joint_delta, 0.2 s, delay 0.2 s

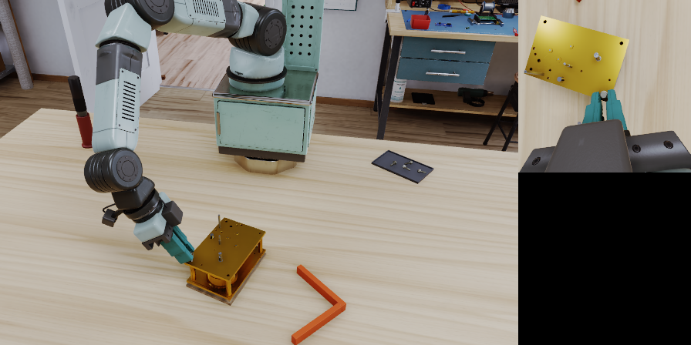R joints 31 65 29 80 -3 52 -114, 527 -70 94, -12 44 -89, 98 20 -3, 11. Camera 1126 196 719, -81 -16 -56, -19 98 0

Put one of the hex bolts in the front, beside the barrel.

R500505499499499496499489
